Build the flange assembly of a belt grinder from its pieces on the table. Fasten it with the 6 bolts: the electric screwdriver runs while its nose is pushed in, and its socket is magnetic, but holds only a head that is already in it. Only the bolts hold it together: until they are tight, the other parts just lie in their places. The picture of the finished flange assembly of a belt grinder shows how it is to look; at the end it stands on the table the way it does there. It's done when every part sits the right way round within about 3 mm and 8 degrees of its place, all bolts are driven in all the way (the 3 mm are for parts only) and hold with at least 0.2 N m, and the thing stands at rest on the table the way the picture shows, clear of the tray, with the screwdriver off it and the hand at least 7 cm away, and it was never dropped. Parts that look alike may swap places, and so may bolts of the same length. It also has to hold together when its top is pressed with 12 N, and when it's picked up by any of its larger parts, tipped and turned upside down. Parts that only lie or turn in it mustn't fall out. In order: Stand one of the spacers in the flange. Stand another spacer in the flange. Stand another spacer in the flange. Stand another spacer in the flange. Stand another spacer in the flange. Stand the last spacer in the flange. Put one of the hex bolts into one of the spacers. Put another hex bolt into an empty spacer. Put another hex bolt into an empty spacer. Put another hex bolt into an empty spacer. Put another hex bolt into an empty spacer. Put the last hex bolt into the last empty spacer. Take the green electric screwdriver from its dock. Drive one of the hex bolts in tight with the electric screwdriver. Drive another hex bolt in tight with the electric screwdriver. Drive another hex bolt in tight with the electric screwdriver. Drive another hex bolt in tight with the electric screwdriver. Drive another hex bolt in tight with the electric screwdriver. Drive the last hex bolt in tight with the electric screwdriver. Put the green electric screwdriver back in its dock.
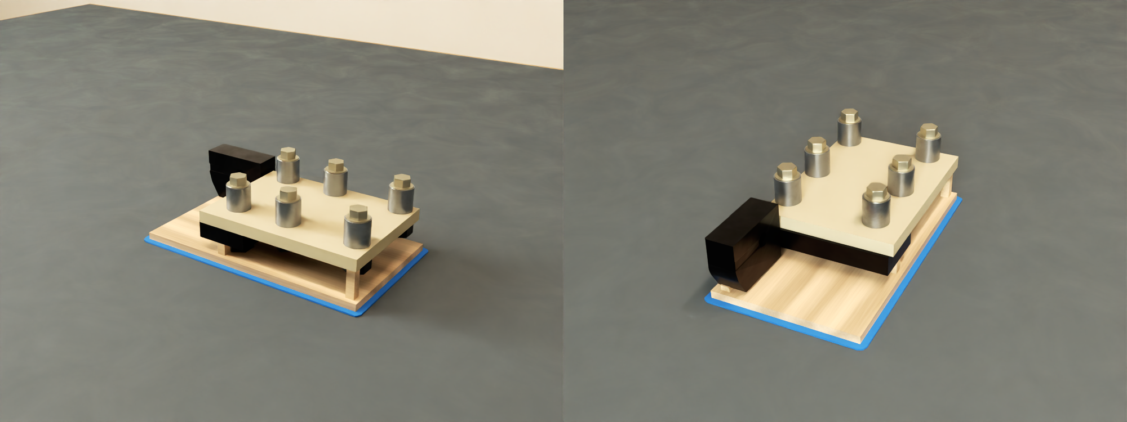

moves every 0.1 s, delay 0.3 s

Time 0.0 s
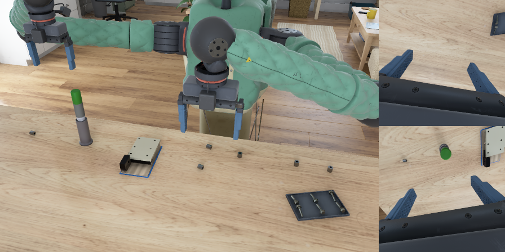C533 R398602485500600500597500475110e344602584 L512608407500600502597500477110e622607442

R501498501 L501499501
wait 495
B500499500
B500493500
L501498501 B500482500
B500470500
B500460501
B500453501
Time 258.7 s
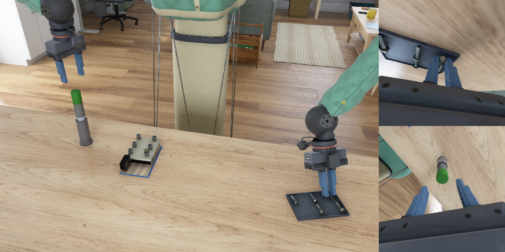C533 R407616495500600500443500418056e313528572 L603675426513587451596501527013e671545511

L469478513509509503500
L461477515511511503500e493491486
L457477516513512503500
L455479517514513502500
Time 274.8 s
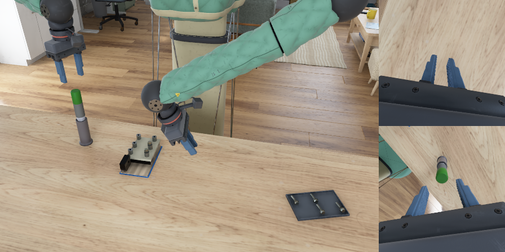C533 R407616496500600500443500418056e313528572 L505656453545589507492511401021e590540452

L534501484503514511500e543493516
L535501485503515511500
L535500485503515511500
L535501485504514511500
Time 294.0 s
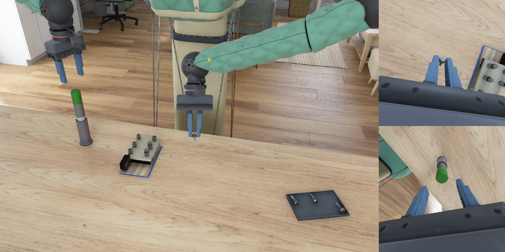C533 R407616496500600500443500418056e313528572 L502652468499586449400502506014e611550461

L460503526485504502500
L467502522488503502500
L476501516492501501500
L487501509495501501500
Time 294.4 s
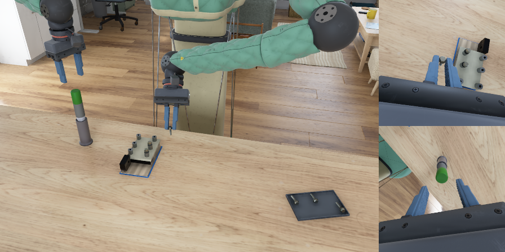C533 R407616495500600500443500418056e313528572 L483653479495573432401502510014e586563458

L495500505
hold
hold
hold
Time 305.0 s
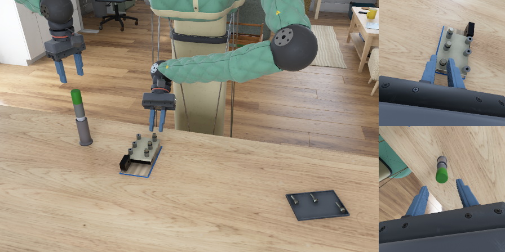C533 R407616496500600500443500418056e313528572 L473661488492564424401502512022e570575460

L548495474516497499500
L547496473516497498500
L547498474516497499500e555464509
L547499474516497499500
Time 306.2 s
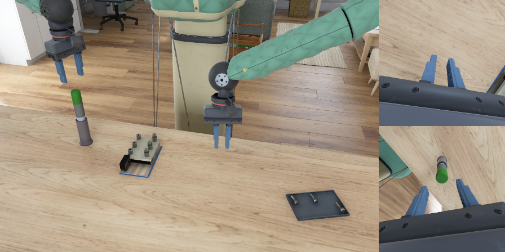C533 R407616495500600500443500418056e313528572 L528656458501598478400501501022e636537472

L546501475516497500500
L547501475517497500500
L547504475516497500500e502503502
L546507475516497500500
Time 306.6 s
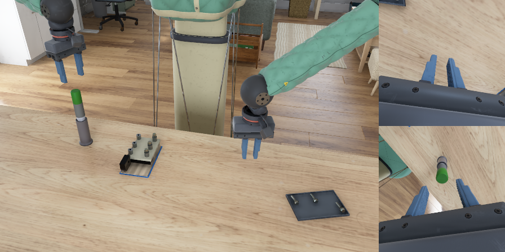C533 R407616495500600500443500418056e313528572 L548657447501600501400501497022e646531479

L545510475515497501500
L544513477515498501500e488515492
L541514479514498501500
L537513480513498501500
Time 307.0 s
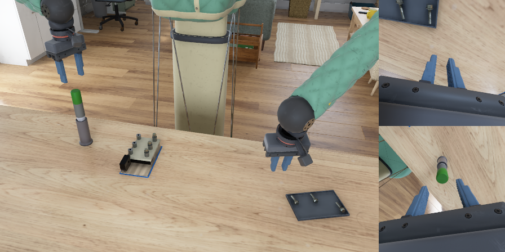C533 R407616495500600500443500418056e313528572 L567658436499597524400501493022e650531482

L530512486510498501500
L521508490507499500500e483514489
L513505495
L505501498501500499500
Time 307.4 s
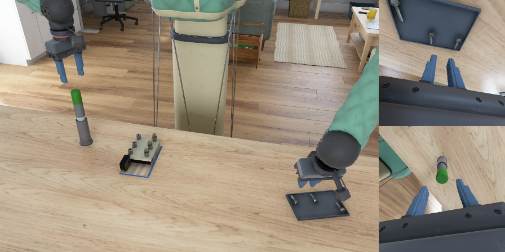C533 R407616495500600500443500418056e313528572 L584664426496590544401500489022e647537481

L502499500
L500498501500500500500
hold
hold
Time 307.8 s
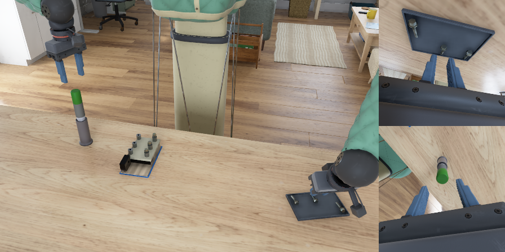C533 R407616495500600500443500418056e313528572 L591667423495587550401501488022e644540479

hold
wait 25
L500501501
L500506503
L500511504
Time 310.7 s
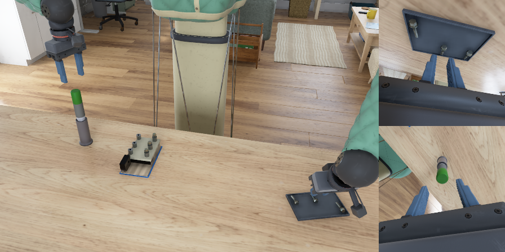C533 R407616495500600500443500418056e313528572 L591667423495586550401501488022e644540479

L500516504
L499515502
L499510502
L499504501e488505493
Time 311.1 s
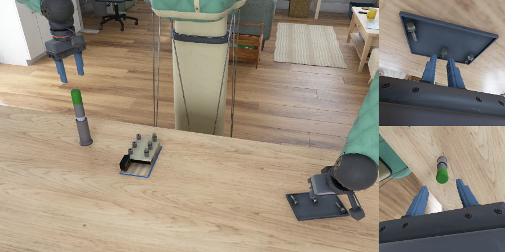C533 R407616495500600500443500418056e313528572 L591671423495586550401501488022e644542479

hold
hold
hold
L500498501500500500493
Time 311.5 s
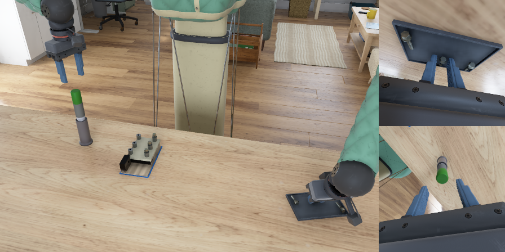C533 R407615495500600500443500418056e313528572 L591676423495586550401501488022e642545478

hold
L500498501500500500493
L500498501500500500494
hold
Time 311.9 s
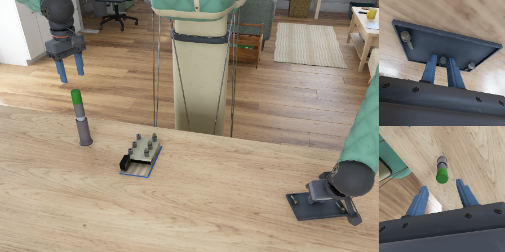C533 R407616495500600500443500418056e313528572 L591676423495586550401501488015e641544478

L500498501500500500494
hold
hold
hold
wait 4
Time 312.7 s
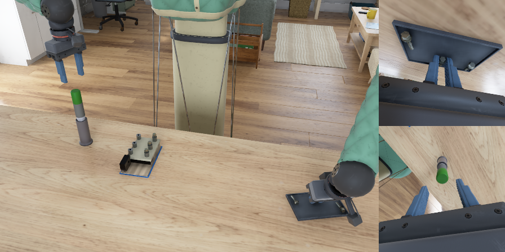C533 R407616495500600500443500418056e313528572 L591676423495586550401501488014e641544478

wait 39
L499497501
L500494502
L497489503499500500500
L492483504497500500500
L483477506495500499500
L472474510492500498500
L462473513489500498500e503481499
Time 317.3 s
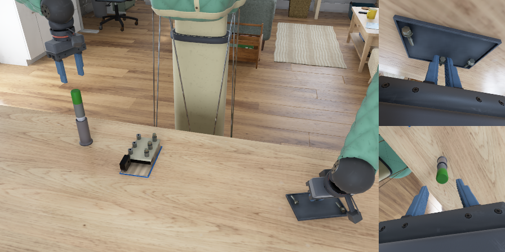C533 R407616495500600500443500418056e313528572 L590673424495587549401501488014e642543478

L455475516487500499500
L452476516486500499500
L452478517485500498500e493487493
L451480517485500498500
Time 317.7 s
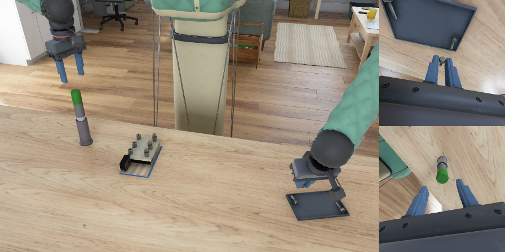C533 R407615495500600500443500418056e313528572 L578663428497593538401502488014e647536480

L450485519485500498500
L448490520485500498500e478497482
L447492519484501498500
L445495519484501498500
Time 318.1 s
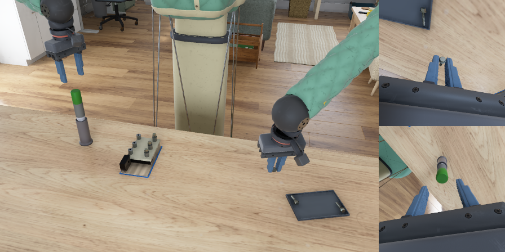C533 R407616495500600500443500418056e313527572 L558655435500598517401502488014e647529479

L445497519484500499500e461508475
L444498520484500499500
L446497518484501498500
L447496517484501498500
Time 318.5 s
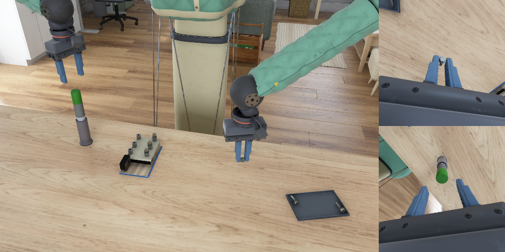C533 R407616495500600500443500418056e313528572 L535653442503600495401503488014e638529472

L446496517484500498500
L448495517484500498500e440517477
L447495519483501498500
L448495519483501498500
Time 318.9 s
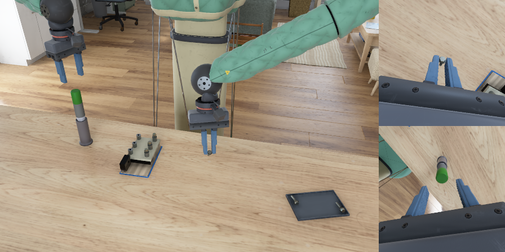C533 R407616495500600500443500418056e313528572 L513653449506596473401503488014e620533462

L450495520484500498500
L450497521484501498500
L451499520484501498500e427520495
L450500520484501498500
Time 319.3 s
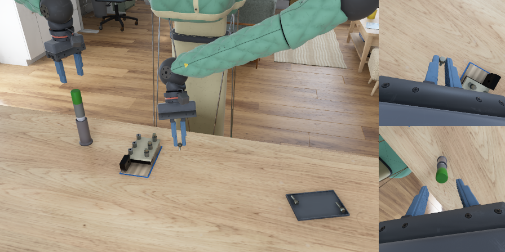C533 R407616495500600500443500418056e313529572 L490651456509587451401503488014e596541454

L452501519485501498500
L457502516486501498500
L465501512489500499500
L475500508492500500500
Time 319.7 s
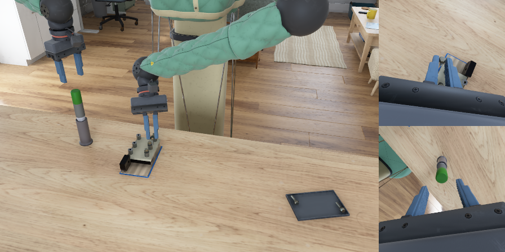C533 R407616495500600500443500418056e313528572 L469652464511573433401504488014e566549451

L487500504496500500500
L495500502498501500500
hold
hold
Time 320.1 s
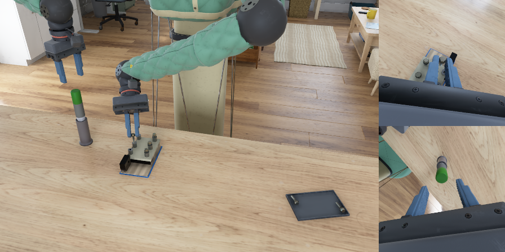C533 R407616496500600500443500418056e313528571 L455653468512563423401504488014e545556453

hold
hold
hold
hold
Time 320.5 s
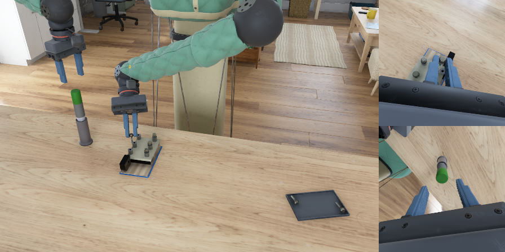C533 R407616495500600500443500418056e313528571 L454653468512562422401504489014e543557454

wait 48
L500500501
L498503501
L497506502
L495510503e489507504
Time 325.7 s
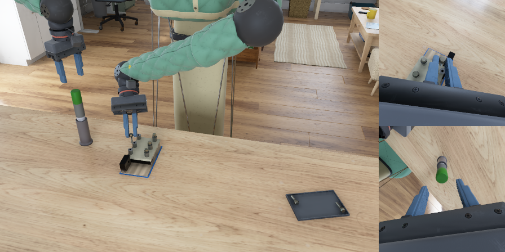C533 R407616496500600500443500418056e313528572 L454653468512562422401504489014e543557454

L495512504499500501500
L497510503
L500508502
L501504501
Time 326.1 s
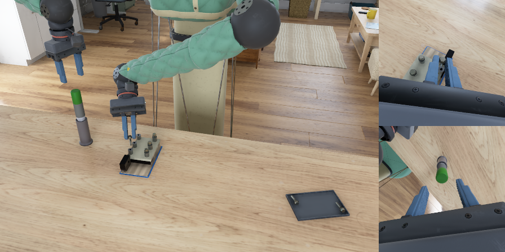C533 R407616496500600500443500418056e313528572 L453656469512562422401504489014e541559455

L501502501
hold
L500499502
L500499501
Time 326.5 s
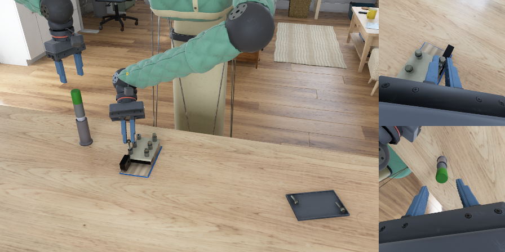C533 R407616496500600500443500418056e313528571 L452660469511561422401504489014e539561456

L500499500
L501500499
L502500499
L503501499
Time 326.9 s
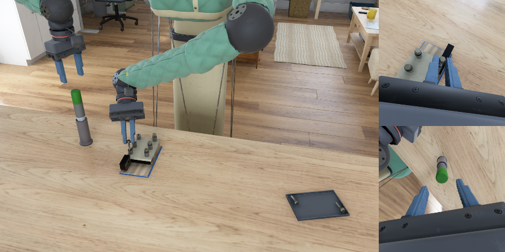C533 R407616496500600500443500418056e313528571 L451661469511561422401504489014e539561456

L503501500
L502501502
L500501502
hold
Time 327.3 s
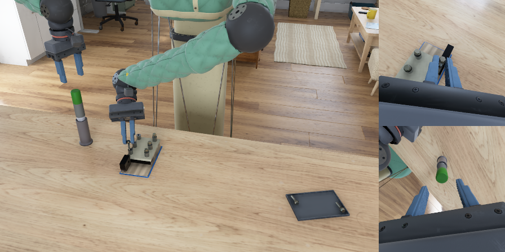C533 R407616496500600500443500418056e313528571 L451661469511561422401503489014e539561456

L499501501
L500501500
hold
hold
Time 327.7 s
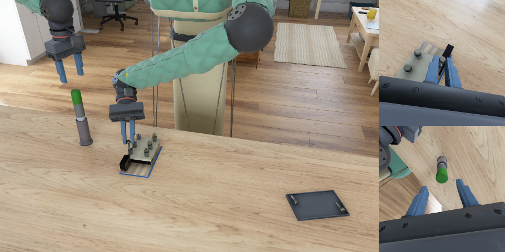C533 R407616495500600500443500418056e313528571 L451661469511561421401504488014e539562456

L502502501
hold
hold
hold
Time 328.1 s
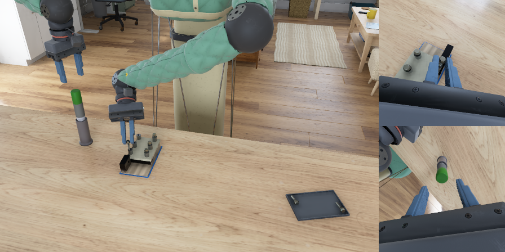C533 R407616496500600500443500418056e313528571 L451661469511561422401504489014e539562456

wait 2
L501500501
L501498500
L501498501
L501499502
L501500502
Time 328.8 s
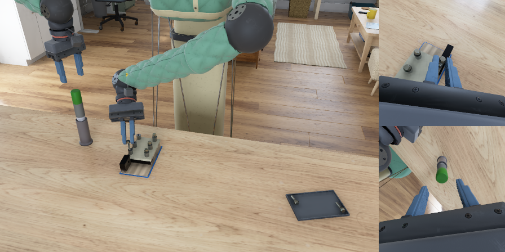C533 R407616496500600500443500418056e313528571 L451661469511561421401504489014e539562456

L501500500
L501500499
L502500498
L503500499
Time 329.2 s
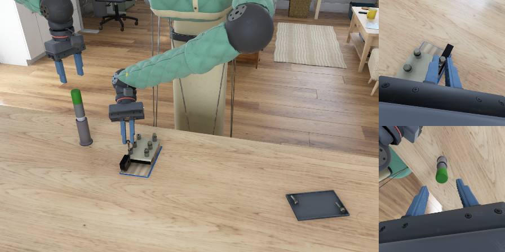C533 R407616495500600500443500418056e313528571 L451661469511561422401504489014e539562456

L504500500
L503500502
L502501503
L500501502
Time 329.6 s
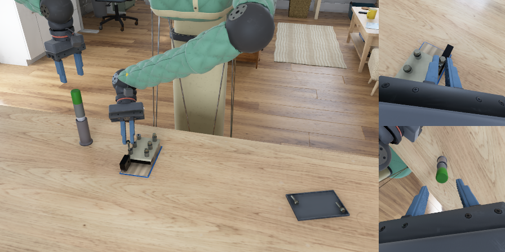C533 R407616496500600500443500418056e313528571 L451661469511561422401503489014e539562456

hold
L499499499
L500498499
L502498499
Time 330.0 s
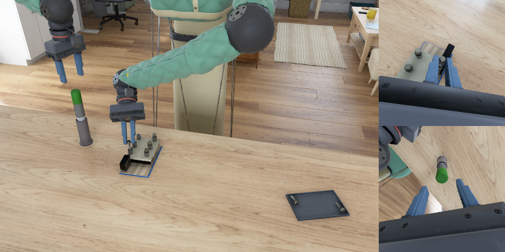C533 R407616496500600500443500418056e313528571 L452661469511561422401504489014e539562456

L504499500
L503499502
L501499503
hold
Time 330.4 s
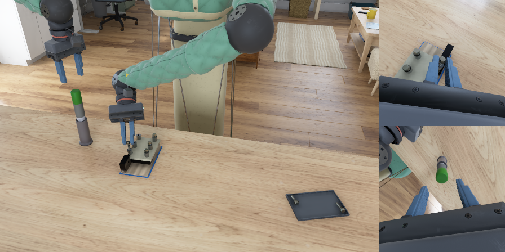C533 R407616495500600500443500418056e313528571 L451661469511561422401504489014e539562456

L500499500
hold
L501499500
hold
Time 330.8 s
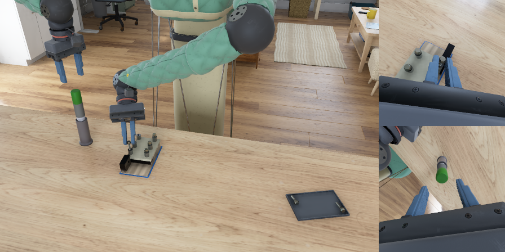C533 R407616496500600500443500418056e313528571 L452661469511561422401504489014e539562456

hold
hold
hold
L501500501
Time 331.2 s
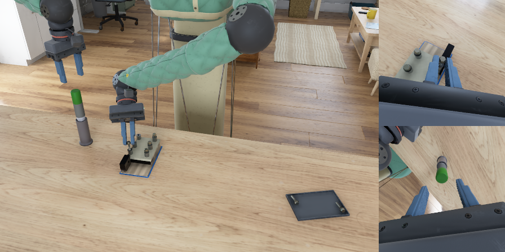C533 R407616496500600500443500418056e313528571 L451662469511561422401504489014e539562456

L500502500
L501504500
L502505500
L502505501
